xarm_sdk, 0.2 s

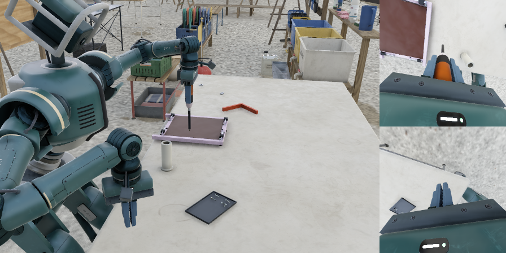R 331 -299 153, 0 1 -100, -85 -52 0, 3. L 355 360 234, 1 0 -100, 0 -100 0, 30. Base. Camera 604 -1011 738, -16 90 -41, 98 18 1
right.set_servo_cartesian([331.0, -298.9, 152.6, -179.9, 0.3, -58.5])
right.set_gripper_position(26)
left.set_servo_cartesian([355.5, 360.3, 234.2, -179.9, -0.3, 0.2])
left.set_gripper_position(232)
base.move(0.0, 0.0, 0.0)

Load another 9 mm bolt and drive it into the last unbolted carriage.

right.set_servo_cartesian([330.8, -298.9, 152.7, -179.9, 0.2, -58.5])
right.set_gripper_position(52)
left.set_servo_cartesian([324.8, 399.5, 230.5, -179.8, -0.2, 0.2])
left.set_gripper_position(0)
base.move(0.0, 0.1, 0.0)
